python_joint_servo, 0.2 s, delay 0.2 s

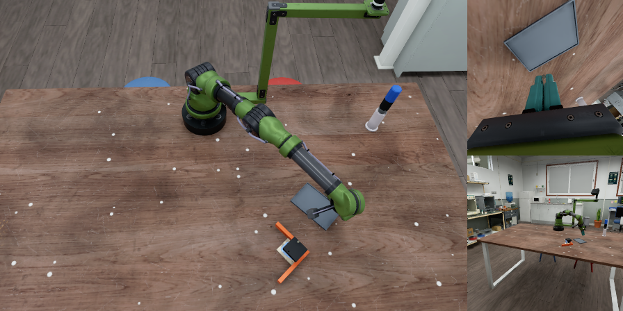R joints -32 68 17 30 -29 113 -115, 404 409 98, -39 21 -90, -84 -49 25, 6. Camera 773 56 1013, -51 4 -86, 4 100 2
arm.servo_j([-0.560, 1.190, 0.303, 0.528, -0.505, 1.972, -2.006])
arm.gripper.move(0.006)

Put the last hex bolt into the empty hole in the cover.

arm.servo_j([-0.612, 1.101, 0.142, 0.575, -0.531, 1.939, -1.442])
